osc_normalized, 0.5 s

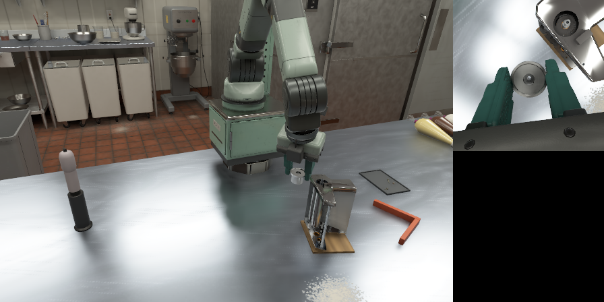R 433 -68 209, -26 25 -93, 76 65 -4, 38. Camera 975 -466 579, -84 32 -44, 35 94 1

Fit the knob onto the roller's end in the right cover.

[0.136, 0.306, 0.146, -0.005, -0.094, 0.228, 0.99]
